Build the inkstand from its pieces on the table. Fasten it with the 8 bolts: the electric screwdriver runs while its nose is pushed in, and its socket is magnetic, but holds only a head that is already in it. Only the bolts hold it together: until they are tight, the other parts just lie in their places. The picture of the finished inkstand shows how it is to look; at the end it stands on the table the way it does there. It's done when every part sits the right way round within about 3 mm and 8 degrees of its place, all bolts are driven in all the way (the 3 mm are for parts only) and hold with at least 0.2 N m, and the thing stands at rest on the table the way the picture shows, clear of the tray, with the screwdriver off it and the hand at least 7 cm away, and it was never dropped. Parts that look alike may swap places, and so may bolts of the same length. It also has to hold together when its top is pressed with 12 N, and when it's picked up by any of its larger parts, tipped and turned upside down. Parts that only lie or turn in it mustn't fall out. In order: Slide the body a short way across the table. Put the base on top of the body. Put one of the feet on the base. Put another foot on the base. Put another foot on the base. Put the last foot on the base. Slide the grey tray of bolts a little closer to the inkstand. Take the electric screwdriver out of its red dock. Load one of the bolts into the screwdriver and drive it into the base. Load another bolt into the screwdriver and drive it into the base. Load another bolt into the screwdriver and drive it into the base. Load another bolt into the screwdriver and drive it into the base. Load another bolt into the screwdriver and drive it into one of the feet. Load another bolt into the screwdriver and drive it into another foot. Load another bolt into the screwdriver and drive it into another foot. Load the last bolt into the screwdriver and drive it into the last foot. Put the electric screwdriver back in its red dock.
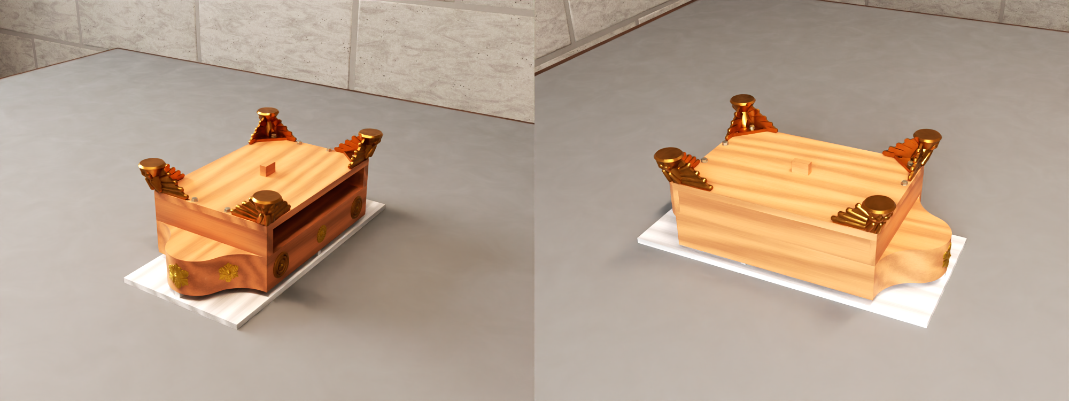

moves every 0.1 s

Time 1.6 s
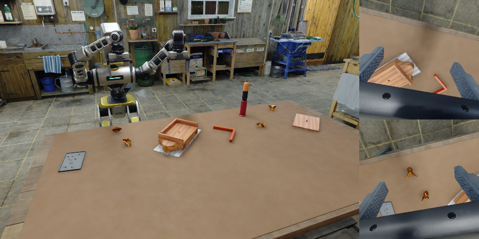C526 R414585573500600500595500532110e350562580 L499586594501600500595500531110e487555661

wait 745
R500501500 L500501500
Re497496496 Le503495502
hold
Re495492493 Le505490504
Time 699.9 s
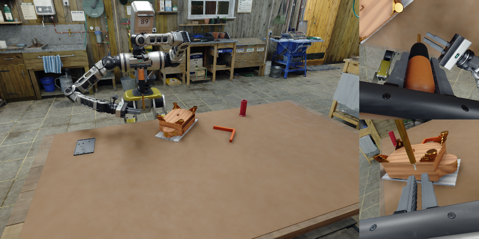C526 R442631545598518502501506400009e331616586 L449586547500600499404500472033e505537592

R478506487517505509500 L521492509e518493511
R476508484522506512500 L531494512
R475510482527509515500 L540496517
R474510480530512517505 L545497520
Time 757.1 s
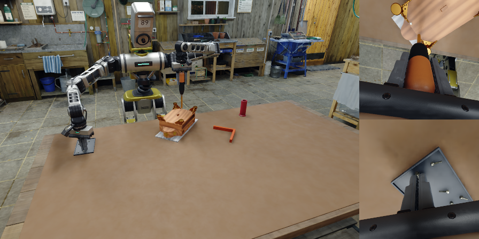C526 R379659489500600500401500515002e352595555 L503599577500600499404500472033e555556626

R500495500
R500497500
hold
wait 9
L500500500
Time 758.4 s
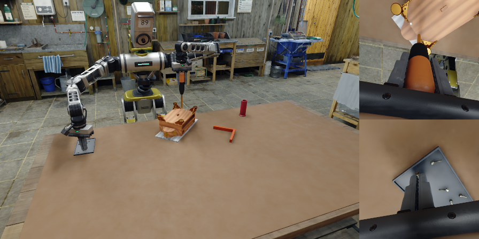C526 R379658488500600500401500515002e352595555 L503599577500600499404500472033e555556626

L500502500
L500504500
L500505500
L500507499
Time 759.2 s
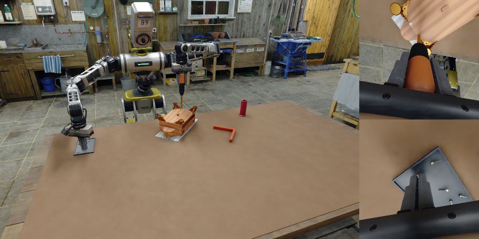C526 R379658489500600500401500515002e352595555 L503601577500600500404500472033e556557626

L500505500
L500506500
hold
hold
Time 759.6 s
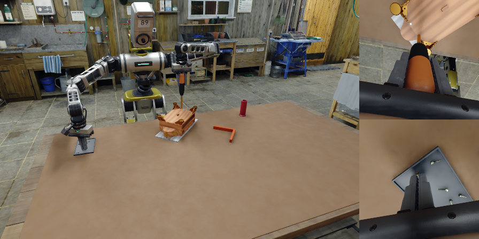C526 R379657489500600500401500515002e352595555 L503601577500600500404500472033e556557626

hold
hold
hold
L501506499
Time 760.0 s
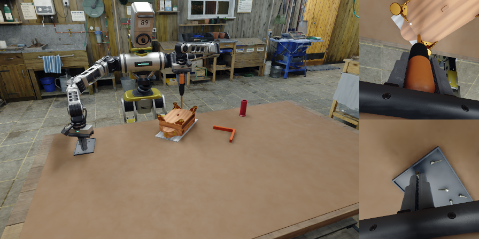C526 R379657489500600500401500515002e352595555 L503601577500600500404500472033e556557626

hold
L500506500
L500506500
hold
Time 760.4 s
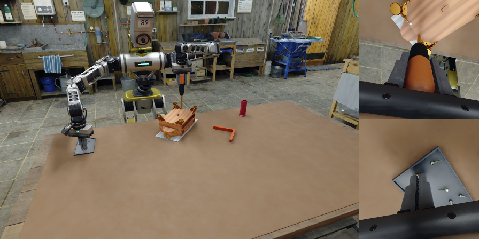C526 R379657489500600500401500515002e352595555 L503601577500600499404500472033e556557626

hold
hold
hold
L500506500
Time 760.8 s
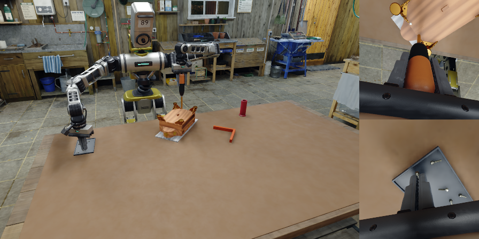C526 R379657489500600500401500515002e352595555 L503601577500600500404500472033e556557626

hold
hold
L501506499
hold
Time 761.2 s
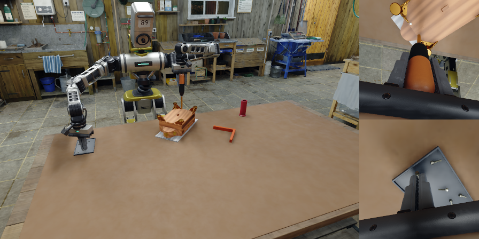C526 R379657489500600500401500515002e352595555 L503601577500600500404500472033e556557626

hold
L500506500
hold
L500507500
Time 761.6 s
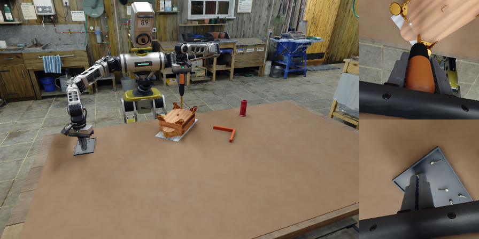C526 R379657489500600500401500515002e352595555 L503601577500600500404500472033e556557626

hold
L501506500
hold
hold
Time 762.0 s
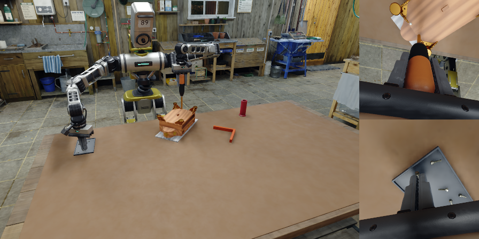C526 R379657489500600500401500515002e352595555 L503602577500600499404500472033e556557626

L500506499
hold
hold
L501507500
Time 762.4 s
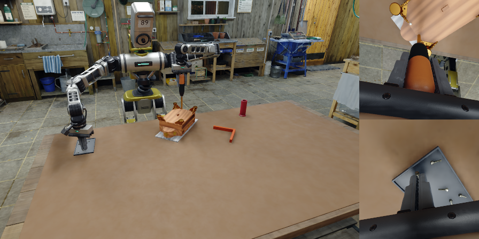C526 R379657489500600500401500515002e352595555 L503602577500600500404500472033e556557626

hold
hold
L500506499
hold
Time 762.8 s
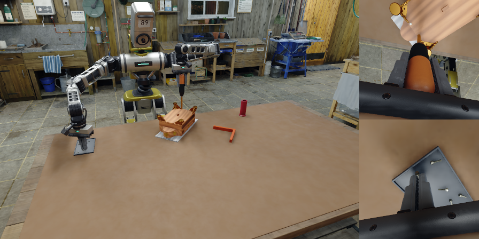C526 R379657489500600500401500515002e352595555 L503602577500600500404500472033e556557626

hold
L501506500
hold
hold
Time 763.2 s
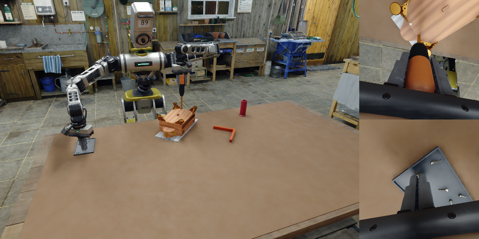C526 R379657489500600500401500515002e352595555 L503602577500600500404500471033e556557626

hold
hold
Le500571473
hold
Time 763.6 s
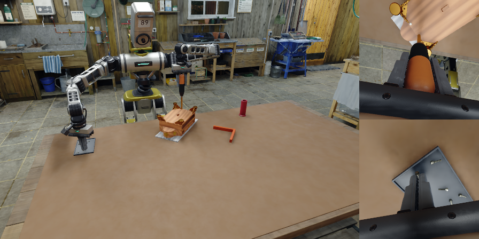C526 R379657489500600500401500515002e352595555 L503602577500600500404500472033e556562624

hold
hold
R500500500
hold
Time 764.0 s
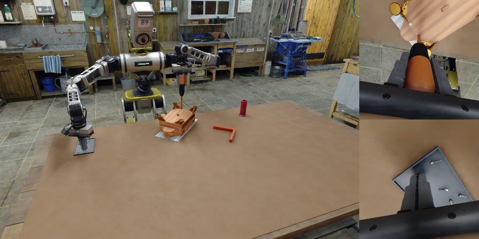C526 R379657489500600500401500515002e352594555 L503602577500600499404500472033e556574619

hold
hold
hold
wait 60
R500498499 L500505500
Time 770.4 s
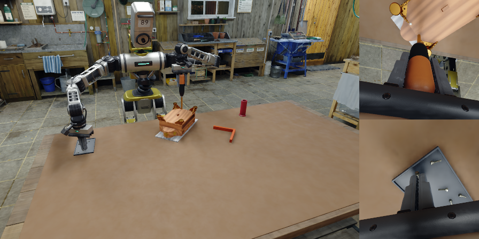C526 R379657489500600500401500515002e352594555 L503602577500600500404500472033e556574619

R500494499 L500504500e501497503
R502490502500498499500e494495501 L500500500
R505486506500496497500 L501494501e501491503
R512483511499492493500 L501486501e500483503
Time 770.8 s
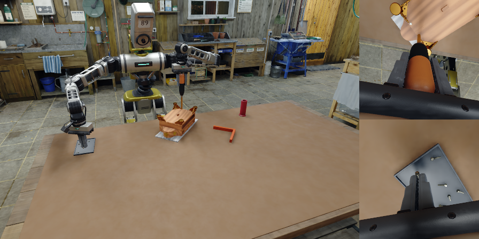C526 R379653489502600500401502512002e350592556 L503601577500600499404500472033e556572620

R520483518498486489500 L500477500e498475503
R528486524497480484500 L495470498e494470500
R535489529496475479500 L490470496e491467497
R539491532493472477500 L483475493e487467492
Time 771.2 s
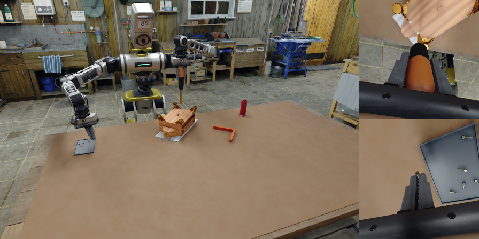C526 R391647499524597498404524484002e340593562 L502590577500600500404500472033e554560620

R540492534490472475500 L476482488e483468487
R540492535488472474500 L468489482e476470481
R540490534486473474500 L460495478
R540489534483475475500 L456497476
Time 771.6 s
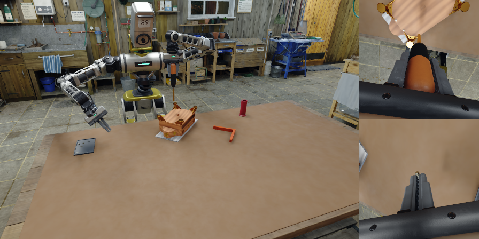C526 R408643514558582499433547443002e331596570 L488585570501600500404500472033e544548612

R540489534480477474500 L455497476e464488469
R539489535478479474500 L455497477
R538490536476481474500 L454498476
R537489536475483474500 L455500476
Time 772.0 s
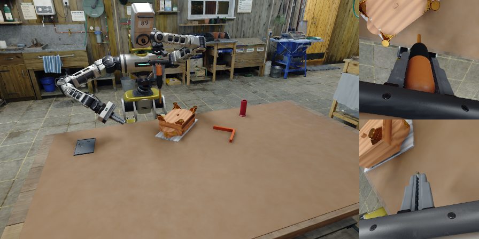C526 R425638529584555500473541413002e327601578 L469584559500600500404500472033e527544599

R536488535474486475500 L456501477
R534487531475489477500 L460501480
R532488527479492480500 L466501483
R527491521484494485500 L475501487
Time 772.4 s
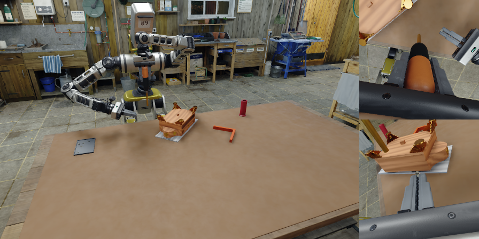C526 R440633542597524501499511401002e329613584 L451585551500600500404500472033e510544590

R522494515488496490500 L484500491
R515497509493498495500 L492499495
R509499504
R505499501
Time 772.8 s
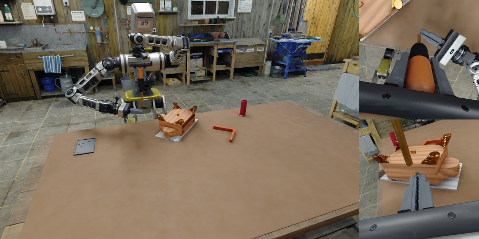C526 R447631546599515503503500400002e332619585 L447585548500600499404500472033e505544589

R502499500500500500500
hold
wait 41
L500500499
L500502497
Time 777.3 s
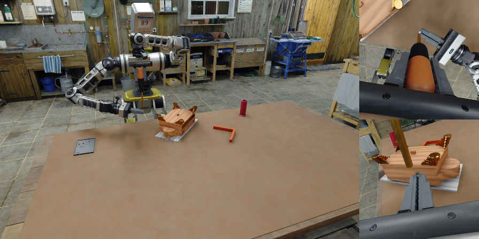C526 R447631546599515503503500400002e333620585 L447585548500600499404500472033e505544589

L501504495
L501504496
L501503497
L500503497
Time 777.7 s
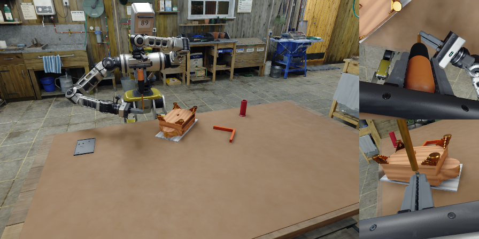C526 R447631546599515503503500400002e333620585 L447587546500600499404500472033e505545588

L500505498
L500506500
L501505501
L501505501
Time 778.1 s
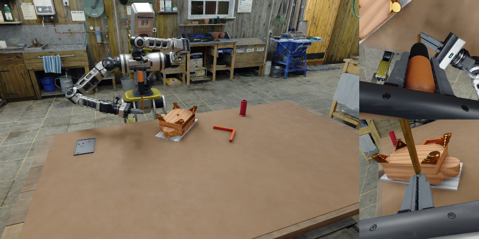C526 R447632546599516503503500400002e333619585 L447589546500600499404500472033e505546588

L500505501
L499505500
hold
hold
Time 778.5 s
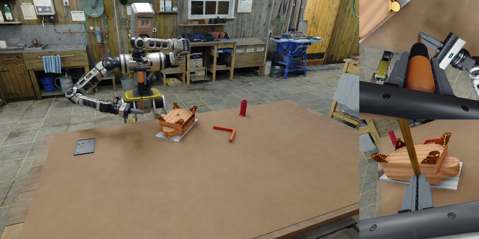C526 R447632546599516502503500400001e333619584 L447590546499600500404499472033e505546587

L501503500
hold
L501503501
L501502501
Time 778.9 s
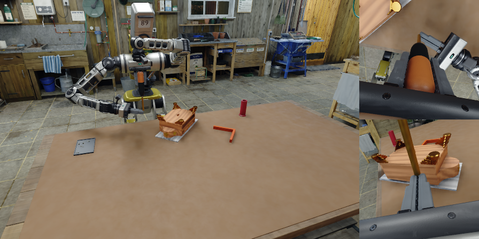C526 R447632546599516502503500400001e333619584 L447590546500600500404500472033e506546587

L500500500
L499498500
L498498500
L498498500
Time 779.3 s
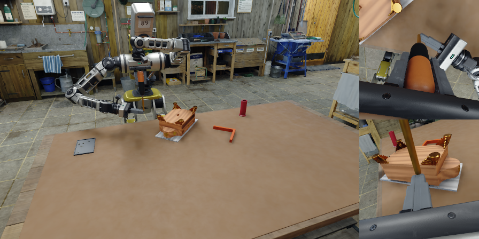C526 R447631546599515503503500400000e333619584 L447589546501600499404501472033e505546588

R500500500500500500500 L500499500500500500500
hold
hold
hold
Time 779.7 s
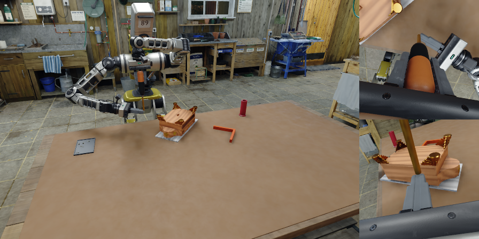C526 R447631546599515503503500400000e333619584 L447589546501600499404501472033e505546588

hold
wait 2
L500499501500500501500
hold
L498499502
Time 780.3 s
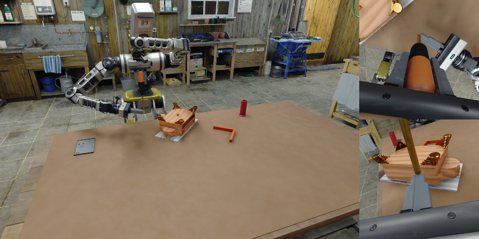C526 R447631546599515503503500400000e333619584 L448589546501600499404501472033e505546588

L498499502501500501500
L498499502501500502500
hold
hold
hold
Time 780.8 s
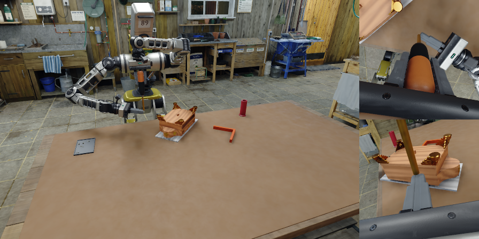C526 R447631546599515503503500400000e333619585 L447589547501600500404501471033e505546588

hold
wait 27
R501500500500500500514
R501500500500500500507
hold
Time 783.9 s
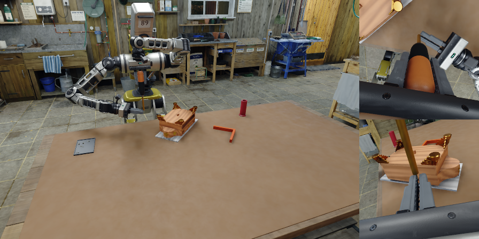C526 R447631546599515503503500400004e333619585 L447589547501600500404501472033e505546588

hold
R501500500500500500505
hold
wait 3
R499499501
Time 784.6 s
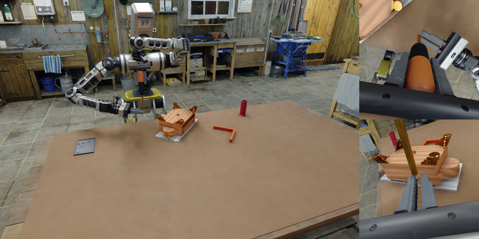C526 R447631546599515503503500400008e333619584 L447589547501600500404501472033e505546588

R497499501500500500505
R493500500 L499497499
R487500499502500501497 L501495499
R481502496508502503500 L505492498
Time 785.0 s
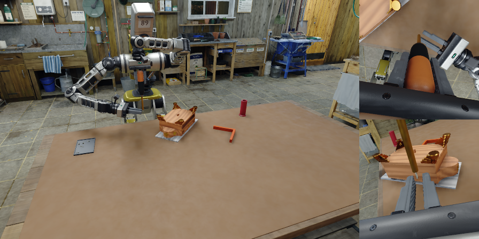C526 R444631546599516503503501400010e331618586 L447588546499600500404499472033e505546588

R477503493514503506500 L510491496
R475505489521505510500 L521492492
R475507484528508513500 L533493489
R477508483532511515500 L541494485
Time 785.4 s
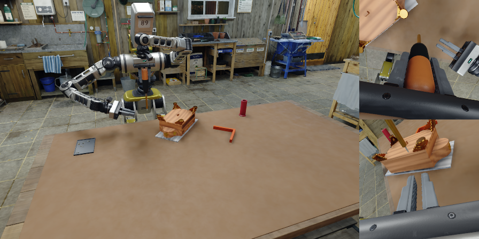C526 R433633541596528502493531405010e325608585 L456585543500600500404499472033e510546589

R477509483533512516500 L544495483
R477509483533514516500 L545497483
R477509481533517516500 L544500484
R477507482531519516500 L537505488
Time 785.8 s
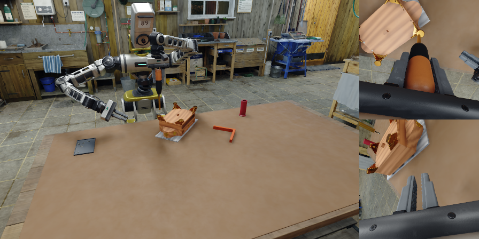C526 R424637534587549502464566434010e323599581 L475585536499600500404499472033e518548591

R476507483530520516500 L527511492
R475508483529522516500 L514516496
R475508482528524516500 L505519498
R475508482527525515500 L500516499
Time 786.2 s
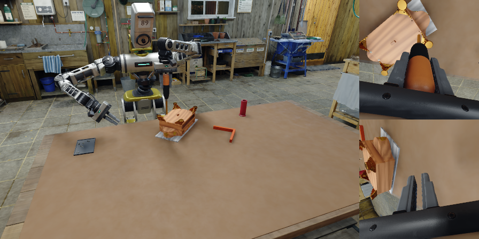C526 R413640526574568501434573483010e324595579 L482591533500600500404500472033e523551592

R475508482525526515500 L500510500
R475508483523528516500 L500504500
R474507483522530516504
R474506482520531515500
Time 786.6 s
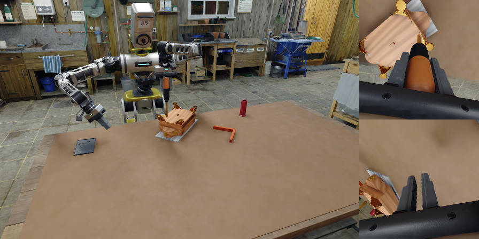C526 R403643520559581501423556530010e326593575 L482594533500600500404500472033e523553592

R474505481518531515500
R474505482516532515500
R474507483515534516500
R474507483513535516500
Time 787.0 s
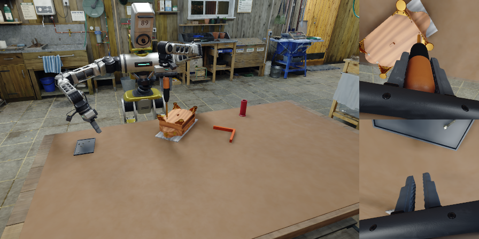C526 R391646511537593500443523579014e330592571 L482594533500600500404500472033e523553592

R474506482511535515503
R474506481508535515500
R475506481506535515497
R477504482505533514500
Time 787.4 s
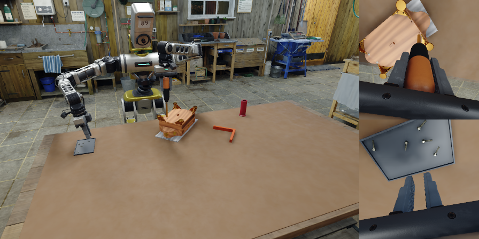C526 R379649503515599499489503599013e335591566 L482594533500600500404500472033e523553592

R479503485503530512500
R484503490501523509500e508496493
R490502494500515506500
R495500497500507503500
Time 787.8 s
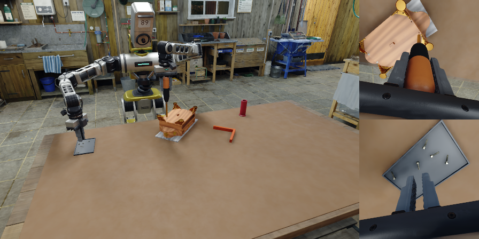C526 R372650498502600499524500597012e339590562 L482594533500600500404500472033e523552592

R498500499
hold
hold
hold
hold
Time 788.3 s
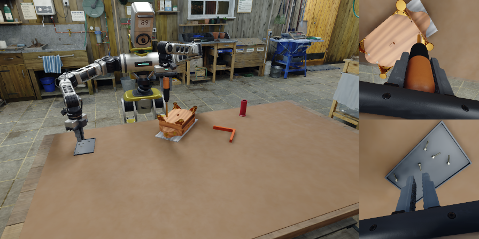C526 R372650498501600499525500597012e339590562 L482594533500600500404500471033e523553592

hold
hold
hold
hold
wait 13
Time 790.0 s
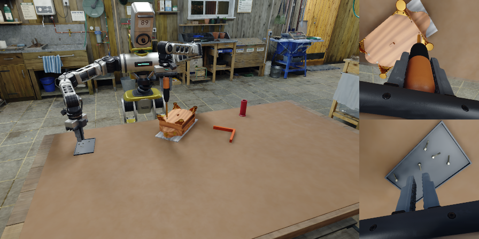C526 R372650498501600500525500597012e339590562 L482594533500600500404500472033e523553592

hold
hold
hold
hold
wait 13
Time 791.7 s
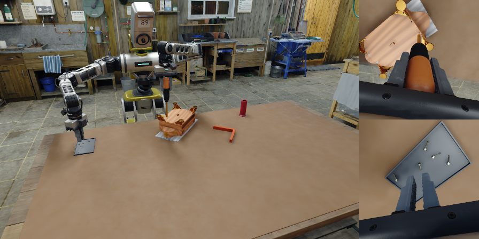C526 R372650498501600500525500597012e339590562 L482594533500600500404500472033e523553592

hold
hold
hold
hold
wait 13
